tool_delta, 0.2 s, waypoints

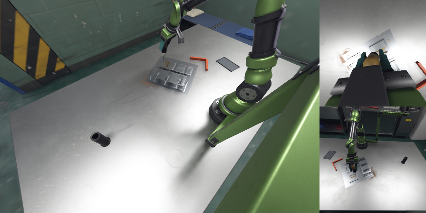R 24 374 676, -30 91 28, 66 -1 75, 37. Camera 531, 0 85 52, 100 0 0

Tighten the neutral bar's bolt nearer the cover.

R499500499500500500490
